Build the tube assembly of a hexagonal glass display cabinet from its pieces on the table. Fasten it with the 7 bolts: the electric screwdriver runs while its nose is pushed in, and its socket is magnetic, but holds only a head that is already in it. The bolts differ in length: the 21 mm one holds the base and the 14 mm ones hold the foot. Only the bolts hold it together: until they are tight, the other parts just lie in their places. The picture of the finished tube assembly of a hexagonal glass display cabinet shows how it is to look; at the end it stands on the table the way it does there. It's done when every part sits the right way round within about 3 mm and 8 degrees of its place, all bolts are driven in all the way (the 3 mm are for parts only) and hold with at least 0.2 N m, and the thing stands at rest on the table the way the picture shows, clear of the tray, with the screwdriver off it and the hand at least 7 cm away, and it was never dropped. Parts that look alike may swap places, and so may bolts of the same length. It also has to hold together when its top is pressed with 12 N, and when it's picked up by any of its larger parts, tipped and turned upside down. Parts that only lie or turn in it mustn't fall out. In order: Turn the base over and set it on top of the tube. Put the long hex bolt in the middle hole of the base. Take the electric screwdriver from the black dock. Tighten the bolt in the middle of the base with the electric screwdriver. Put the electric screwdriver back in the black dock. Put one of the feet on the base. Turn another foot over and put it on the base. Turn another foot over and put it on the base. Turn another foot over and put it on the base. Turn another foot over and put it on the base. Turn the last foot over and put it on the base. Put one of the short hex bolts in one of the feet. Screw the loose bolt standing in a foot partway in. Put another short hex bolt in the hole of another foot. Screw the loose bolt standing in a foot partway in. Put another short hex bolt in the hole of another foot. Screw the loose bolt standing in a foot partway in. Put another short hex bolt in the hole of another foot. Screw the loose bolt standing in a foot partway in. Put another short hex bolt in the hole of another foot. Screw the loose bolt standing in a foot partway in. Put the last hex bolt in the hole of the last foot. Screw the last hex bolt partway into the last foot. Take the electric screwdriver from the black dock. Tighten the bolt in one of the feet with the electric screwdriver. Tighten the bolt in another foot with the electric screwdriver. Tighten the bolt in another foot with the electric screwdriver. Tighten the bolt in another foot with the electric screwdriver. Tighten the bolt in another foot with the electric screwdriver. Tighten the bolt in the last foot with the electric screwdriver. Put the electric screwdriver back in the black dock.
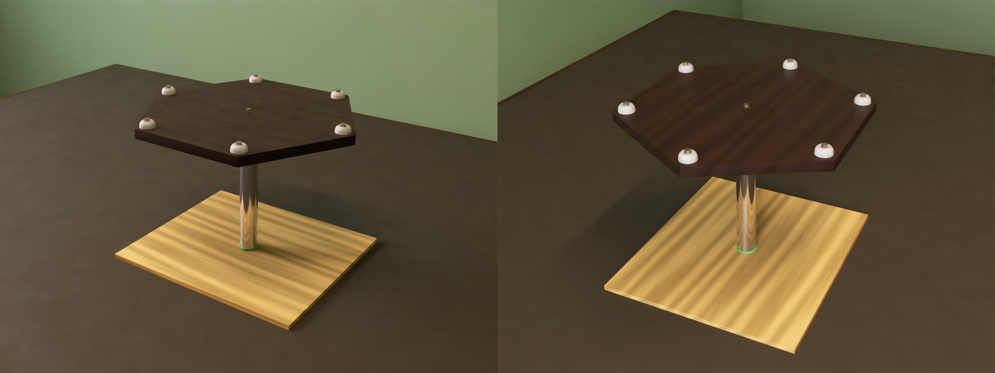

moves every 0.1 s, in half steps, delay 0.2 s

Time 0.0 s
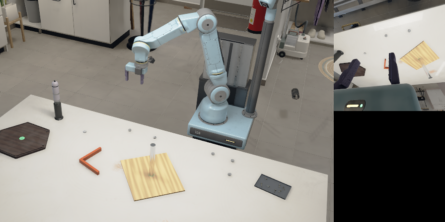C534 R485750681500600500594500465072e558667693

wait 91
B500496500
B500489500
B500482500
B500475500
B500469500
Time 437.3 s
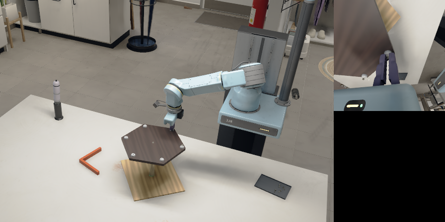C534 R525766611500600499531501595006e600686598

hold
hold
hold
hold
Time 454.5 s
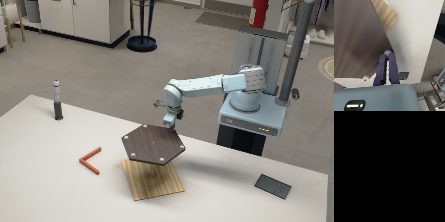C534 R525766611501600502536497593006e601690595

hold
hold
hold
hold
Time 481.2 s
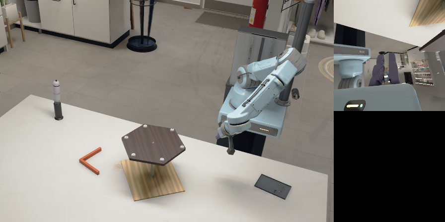C534 R576759587474581553412503452012e640673605

R536504483522448489500
R534508487526450489500
R534514491530452491500
R533520493532450492500
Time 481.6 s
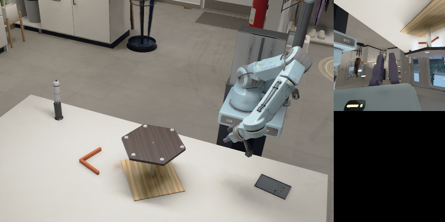C534 R583759583459576551440519423012e647672607

R531522497533452493500
R530522498532454495500
R533524497535452494500
R533524497535454494500
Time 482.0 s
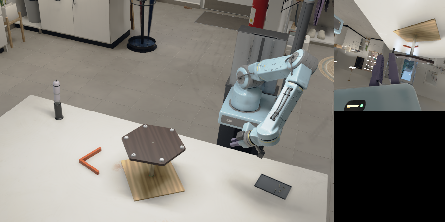C534 R590763582445567550472542413012e653675607

R531524497537454495500
R531524497537454495500
R531524497537456495500
R531524497537456495500
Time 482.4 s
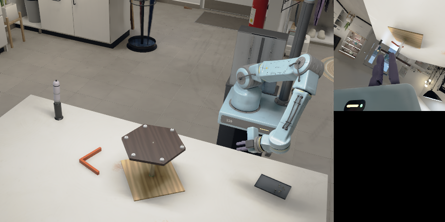C534 R597768581431557544505565424012e661680607

R534524496539456496500
R534522496539456496500
R532524495539456496500
R532524495540456497500
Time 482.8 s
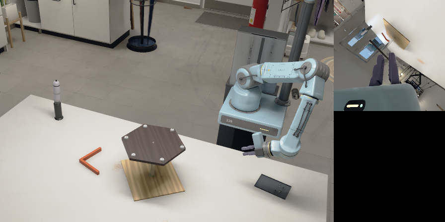C534 R604773580420549534530582451012e668684608

R535524494539458499500
R537526495539458499500
R535526494539458499500
R535526494542458498500
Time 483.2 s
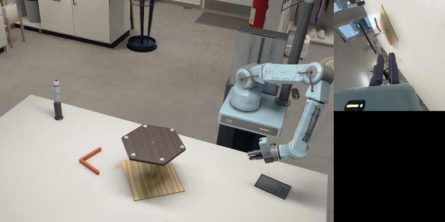C534 R612779579412543520542590490012e674688610

R538526493541458500500
R540526494541458500500
R540528494540458501500
R538528493542458502500
